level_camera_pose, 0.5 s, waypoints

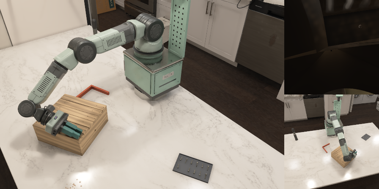R -269 791 737, 88 39 -27, 29 1 96, 12. Camera 913, 0 62 78, 100 0 0
R433698434588539473529501596012

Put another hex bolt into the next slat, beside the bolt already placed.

R469700413572569504483513598012
